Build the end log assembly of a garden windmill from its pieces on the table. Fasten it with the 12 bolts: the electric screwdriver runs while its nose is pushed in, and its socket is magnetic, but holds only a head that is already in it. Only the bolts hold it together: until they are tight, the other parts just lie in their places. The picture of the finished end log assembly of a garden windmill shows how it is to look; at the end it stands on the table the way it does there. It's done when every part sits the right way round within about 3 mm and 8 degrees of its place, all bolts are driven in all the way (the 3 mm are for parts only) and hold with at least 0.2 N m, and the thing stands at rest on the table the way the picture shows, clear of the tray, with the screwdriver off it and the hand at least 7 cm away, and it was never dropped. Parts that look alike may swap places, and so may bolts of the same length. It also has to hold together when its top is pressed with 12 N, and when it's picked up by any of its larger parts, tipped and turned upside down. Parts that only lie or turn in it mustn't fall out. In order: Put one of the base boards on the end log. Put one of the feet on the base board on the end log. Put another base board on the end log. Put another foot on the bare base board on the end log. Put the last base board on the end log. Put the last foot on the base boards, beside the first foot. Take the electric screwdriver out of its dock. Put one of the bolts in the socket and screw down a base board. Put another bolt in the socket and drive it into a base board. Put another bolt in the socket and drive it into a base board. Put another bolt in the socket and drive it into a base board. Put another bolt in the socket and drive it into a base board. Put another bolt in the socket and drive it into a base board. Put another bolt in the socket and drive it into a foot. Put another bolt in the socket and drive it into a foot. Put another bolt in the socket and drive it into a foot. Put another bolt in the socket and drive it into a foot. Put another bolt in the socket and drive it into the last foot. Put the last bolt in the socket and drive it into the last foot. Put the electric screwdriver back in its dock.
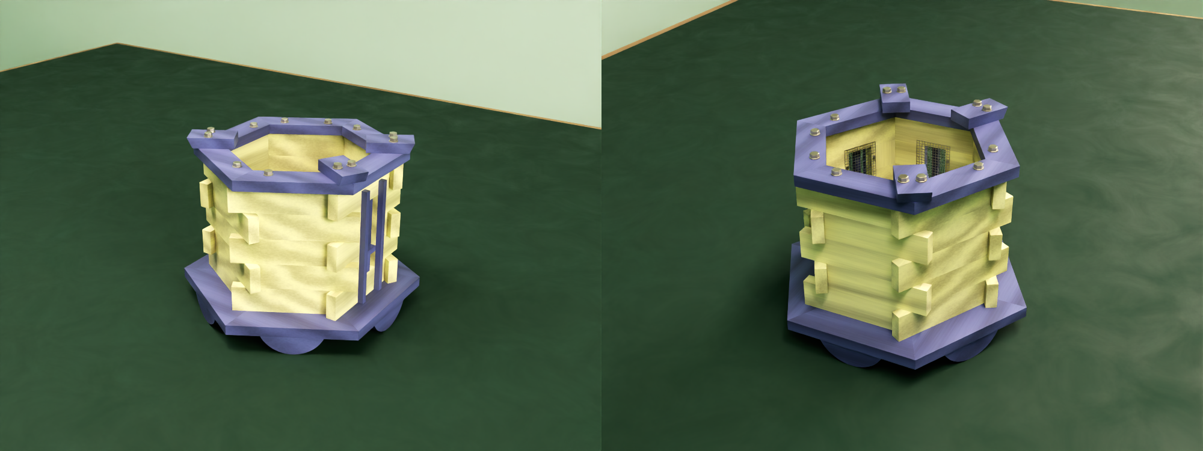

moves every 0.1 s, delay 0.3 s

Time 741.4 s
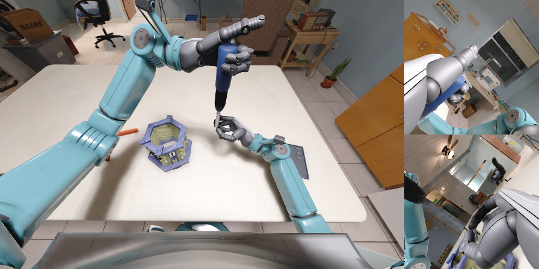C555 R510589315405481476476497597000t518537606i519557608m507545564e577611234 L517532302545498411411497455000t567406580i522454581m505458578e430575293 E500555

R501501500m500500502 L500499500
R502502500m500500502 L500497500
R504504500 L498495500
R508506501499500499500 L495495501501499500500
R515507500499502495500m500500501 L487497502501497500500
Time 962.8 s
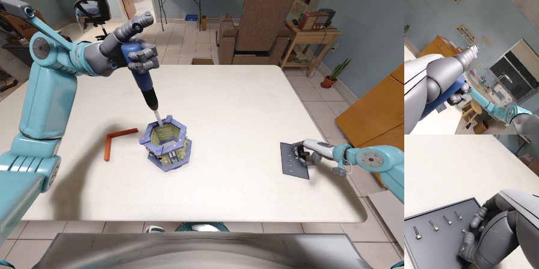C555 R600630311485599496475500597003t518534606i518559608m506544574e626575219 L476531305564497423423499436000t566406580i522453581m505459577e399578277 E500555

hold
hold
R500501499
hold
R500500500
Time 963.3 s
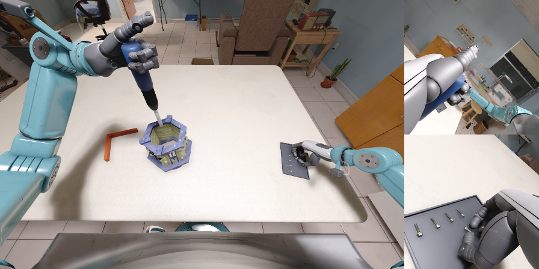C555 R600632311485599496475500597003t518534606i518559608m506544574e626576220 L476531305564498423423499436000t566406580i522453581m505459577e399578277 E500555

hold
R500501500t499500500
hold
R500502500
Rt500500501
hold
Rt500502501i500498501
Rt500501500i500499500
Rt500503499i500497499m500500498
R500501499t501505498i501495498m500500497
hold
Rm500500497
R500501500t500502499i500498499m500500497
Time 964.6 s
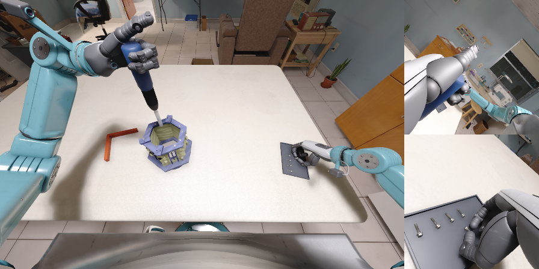C555 R600632311485599496475500597000t518537605i519557607m506544572e626576220 L476531305564497423423499436000t566406580i522453581m505459577e399578277 E500555

hold
R500501500t500501500i500499500m500500497
Rm500500497
Rt500500501i500500501
Rt499497502i499502502
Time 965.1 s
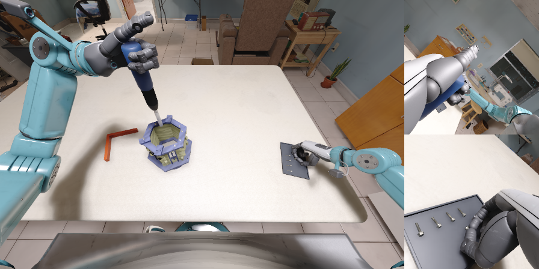C555 R600633311485599496475500597000t518540604i519554606m506544568e626576219 L476531305564498423423499436000t566406580i522453581m505459577e399578277 E500555

R500502500m500500503
Rm500500504e503495501
Rt500499501m500500505
R501502499m500500504
R501501499500500500500
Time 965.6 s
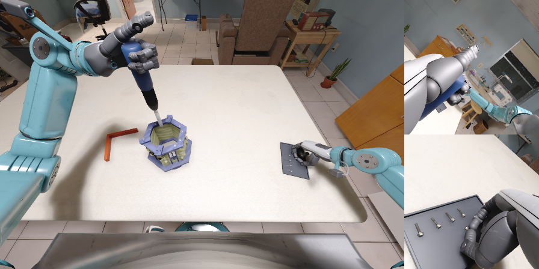C555 R600632311485599496475500597000t518539605i519554607m506544568e626575220 L476531305564498423423499436000t566406580i522453581m505459577e399578277 E500555

hold
R500502500m500500501
hold
Rt500501500i500499500
R500501500t500503499i500497499m500500498
Rm500500497
Rt500503499m500500497
R500501499t500502500m500500497
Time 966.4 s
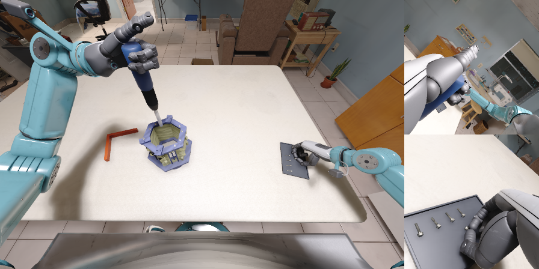C555 R600632311485599496475500597000t518539605i519555607m506543572e627575220 L476531306564497423423499436000t566406580i522453581m505459577e399578277 E500555

Rm500500497
Rm500500497
Rt500503499i500497499m500500497
hold
Rm500501498
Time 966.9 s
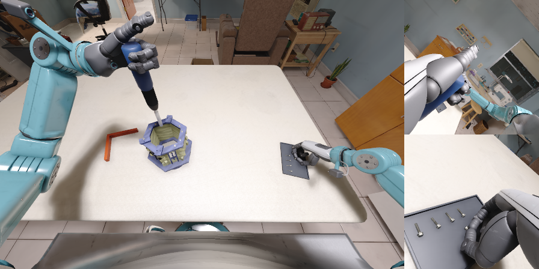C555 R600632311485599496475500597000t518540605i519554607m506543568e627575220 L476531305564498423423499436000t566406580i522453581m505459577e399578277 E500555

Rm500501498
hold
Rm500501498
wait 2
R500501500 L502498500
R500499500 L506496500
R500496500 L512492500
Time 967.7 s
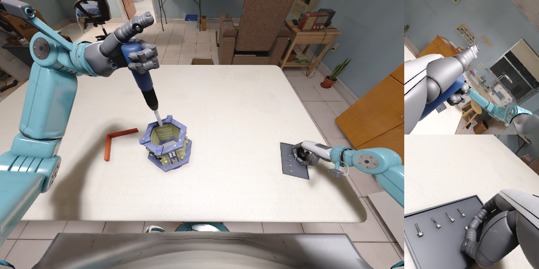C555 R600632311485599496475500597000t518541605i519554607m506545563e627575220 L476531305564497423423499436000t566406580i522453581m505459577e399578277 E500555

R499491500 L520487500
R496486501500500502500i501496498 L528482500
R491482501499500506500 L533478500
R485478501497500510500 L537477500
R477474502496500515500 L540480500
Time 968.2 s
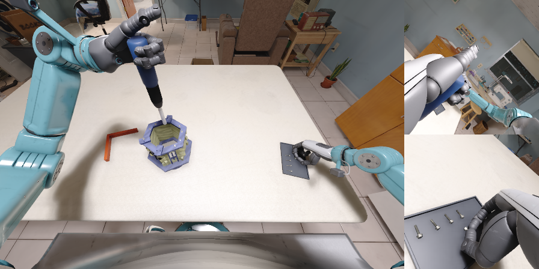C555 R600630311485599496475500597000t518541605i519554607m506545563e627573220 L483527306564498423423499436000t566406580i522453581m505459577e404576282 E500555

R470471503496500519500 L542485500
R466470504495500521500 L544491501
R463469504494499523500e499504513 L543495501
R463468504494499523500 L538498501
R463469504495500523500 L531499500
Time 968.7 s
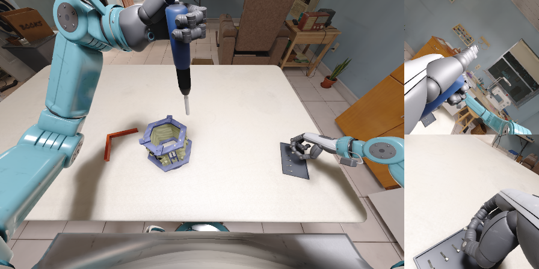C555 R587616312461592490475500597000t518540606i519553607m506545563e628573224 L504518306563498423423499437000t566406580i522453581m505459577e417570293 E500555

R462471504495500523500 L522500500
R460473504495500524500 L513500499
R459476504495500523500 L505499500
R458481504495500523500
R456489503494500523500 L500500500
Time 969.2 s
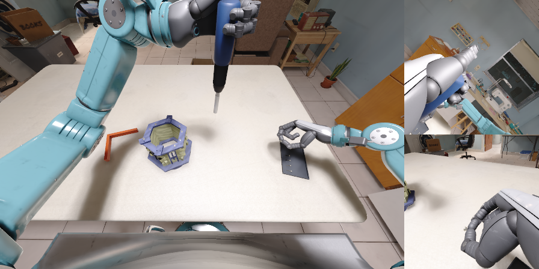C555 R566600314428567481475499597000t518540606i519553607m506545563e625579231 L520517306563498423423499437000t566406580i522453581m505459577e426568297 E500555

R454496503494500523500
R452501503495500523500
R450503504495500523500
R449504504495500523500
R451503503495500522500
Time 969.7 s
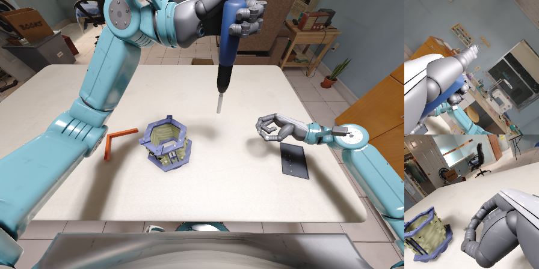C555 R544592315409533476475499597000t518540606i519553607m506545563e615590235 L521517306564498423423499436000t566406580i522453581m505459577e427568297 E500555

R457503503495501519500
R465503503496501515500
R475503502497500511500
R485502502499500507500
R494501501
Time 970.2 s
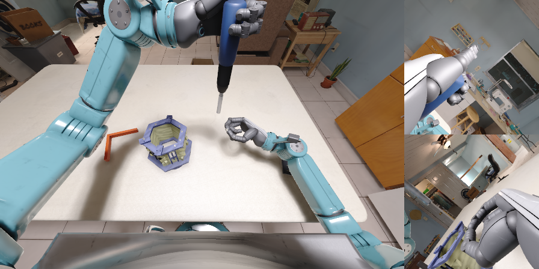C555 R516591317404489475475498597000t518540606i519553607m506545563e588608237 L521517306564498423423499436000t566406580i522453581m505459577e427568297 E500555

Rt501503498
R500500499
hold
hold
Ri500497498
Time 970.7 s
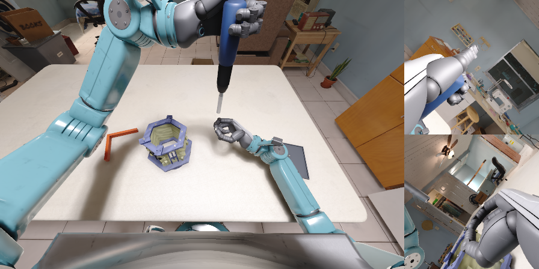C555 R511592317405480475475498597000t518540606i519553607m506545563e583609237 L521517306564498423423499436000t566406580i522453581m505459577e427568297 E500555

hold
hold
hold
hold
hold
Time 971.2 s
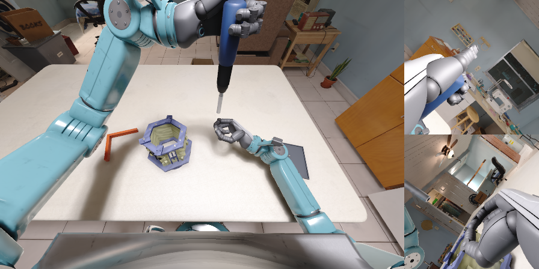C555 R510592317405481475475498597000t518540606i519553607m506545563e583609237 L521517306564497423423499436000t566406580i522453581m505459577e427568297 E500555

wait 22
L500501499
L500505498501501500500
L499512498501503500500
L498520498500505500500e498511495
L497524497500505501500
L498524497501504501500
L499519497501503500500
L500513498501502500500
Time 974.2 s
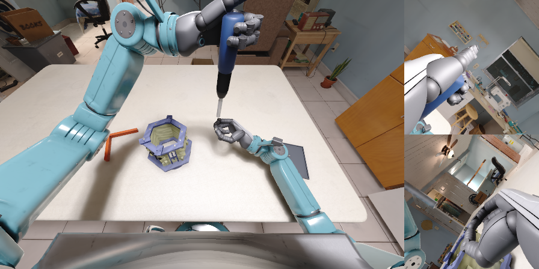C555 R510592317405481475475498597000t518540606i519553607m506545563e583610237 L520524305560497420420499440000t566405580i522453581m505459577e426573295 E500555

L499508499
hold
hold
hold
hold
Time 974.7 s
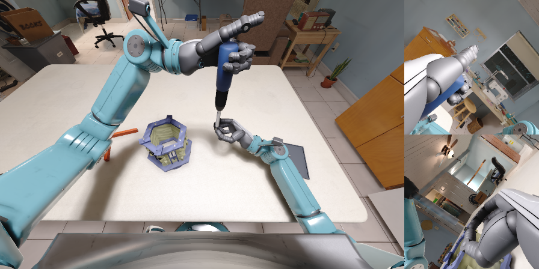C555 R510591317405481475475498597000t518540606i519553607m506545563e583609237 L520532304557497418418499443000t566405580i522453581m505459577e426577292 E500555

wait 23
R501500499
R501499499
R501499499
hold
hold
hold
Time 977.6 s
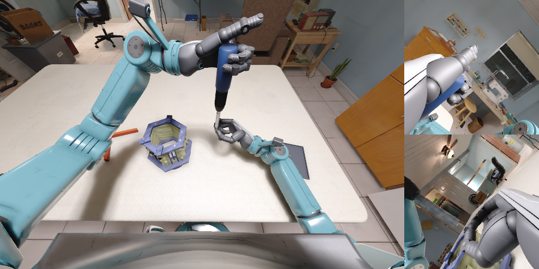C555 R511591317405481475475498597000t518540606i519553607m506545563e583609237 L520532304557498418418499443000t566405580i522453581m505459577e426576292 E500555

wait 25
R500498500
R500496500
R500494500
R500494500
R500495500t500503499
R500496499
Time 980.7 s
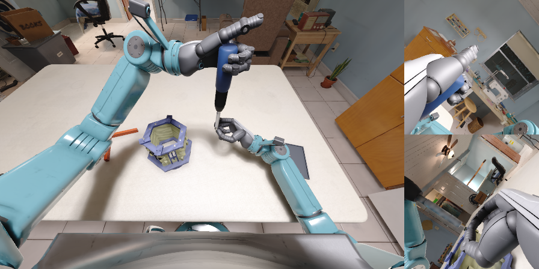C555 R511590317405481475475498597000t518540606i519553607m506545563e584609237 L520532304557498418418499443000t566405580i522453581m505459577e426576292 E500555

R500497500
hold
R499500500
hold
R499499499
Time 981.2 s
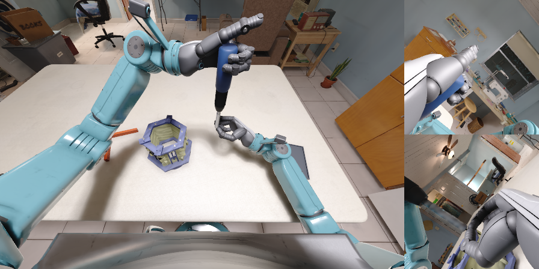C555 R511588317405481475475498597000t518540606i519553607m506545563e584609237 L520532304557498418418499443000t566405580i522453581m505459577e426576292 E500555

R500499499
R501499499
R502499501
R501499501
hold
R499499500
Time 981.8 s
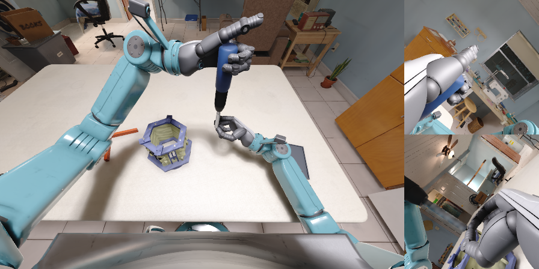C555 R511588317405481475475498597000t518540606i519553607m506545563e584609237 L520531304557498418418499443000t566405580i522453581m505459577e426576292 E500555

hold
R499501500
R500503500
R500504499
hold
hold
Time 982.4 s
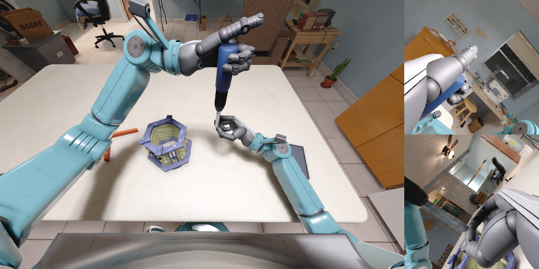C555 R511588317405481475475498597000t518540606i519553607m506545563e584609238 L520532304557498418418499443000t566405580i522453581m505459577e426576292 E500555

R500500500
hold
hold
hold
hold
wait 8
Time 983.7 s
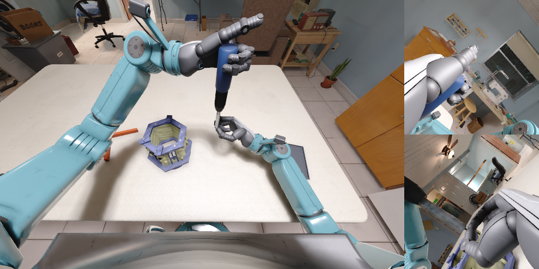C555 R511588317405481475475498597000t518540606i519553607m506545563e584609237 L519532304557497418418499443000t566405580i522453581m505459577e426576292 E500555

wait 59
R500501500i500498499
Rt500501500i500499500
Rt500499500i500501500
Rt500498500
Rt500497500i500502500
Rt500497500i500503500
Ri500503500m500499505
Rt500498500m500499506
Rt499498500i499503500m500500506
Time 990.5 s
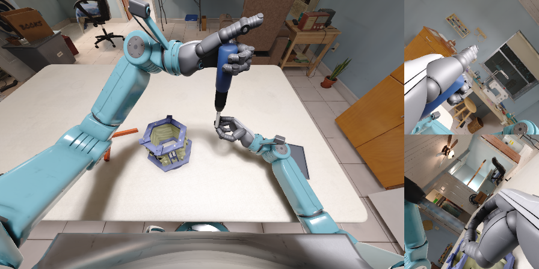C555 R511589317405481475475498597000t518538606i519555608m506545563e584609237 L519531304557497418418499443000t566405580i522453581m505459577e426576292 E500555

Rt500497500i499504500m500500506
Rm500500505
Rm500499504
Rm500500502
R501501500m500500502 L500498500
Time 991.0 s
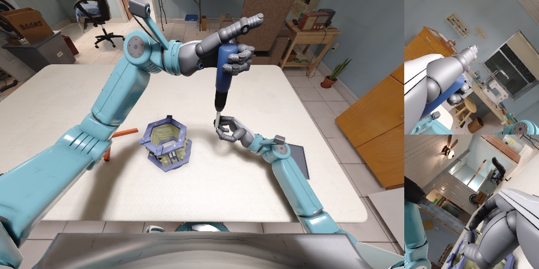C555 R511589317405481475475498597002t518535606i518560608m506544570e584609237 L519532304557498418418499443000t566405580i522453581m505459577e426576292 E500555

R503503500 L500496500
R505506501500499499500 L496494500
R508507502500497498500t500498500i500501500 L490493499
R511507502501492497500 L481494498
R515506501502487495500 L472496497500499501500
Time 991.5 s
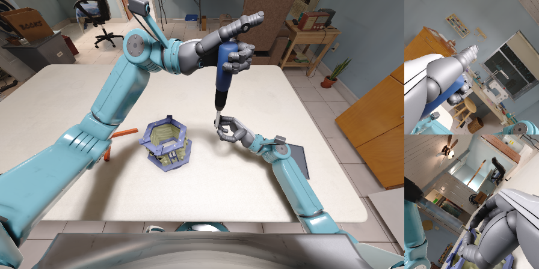C555 R512590317405481475475498597004t518534606i518561608m506544574e584609237 L519530304557498418418499443000t566405580i522453581m505459577e426576293 E500555

R519503501504481492500 L462500495500498501500
R521500501506476489500 L454503493501498500500
R522498501507473489500 L452505494501498500500
R522498500508472489500 L452505495501498500500
R522498499510472490500 L452504495
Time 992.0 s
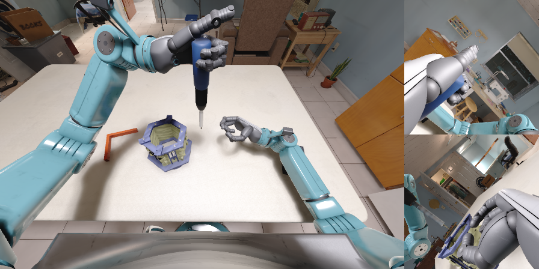C555 R521593317414494449449497586006t518532606i518562608m506544574e591603251 L503529302559498420420499441000t566405580i522453581m505459577e413577287 E500555

R522498498511471490500 L451504494501499500500
R522497499512471492500 L451504493501499501500
R521497499512471493500e493467542 L453504493501499501500
R520497497513471494500e496463538 L459506494501499500500
R520497496513471496500e499459533 L467508496
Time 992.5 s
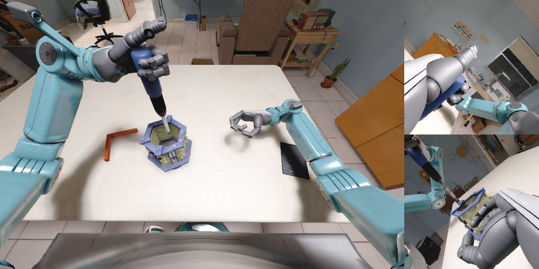C555 R534593315451519415413497549006t518532606i518562608m506544574e592589275 L477532299563498422422499437000t566405580i522453581m505459577e397579274 E500555

R519498497513474497500e502456529 L478507498500500500500
R517500498512477498500e503454525 L487506499
R516503497511477500500e500454522 L493506499
R516506496511476501500e495457520 L497505499
R516508496512476501500e491463516 L499503500
